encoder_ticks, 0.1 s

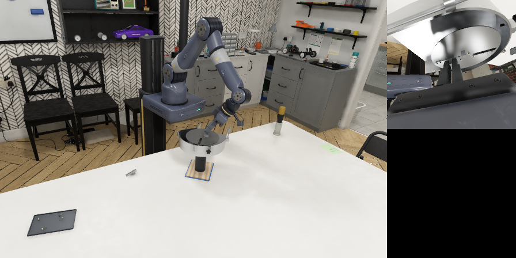R joints 3 50 81 -22 80 151, 447 -104 215, -48 -34 -81, 59 -81 0, 7. Torso joints 585. Base. Camera 1184 -895 776, -64 61 -46, 67 74 5
2086,2614,2969,1800,2954,3762,7,585,0,0,2048

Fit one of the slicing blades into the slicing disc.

2085,2617,2970,1800,2951,3764,0,586,0,0,2048
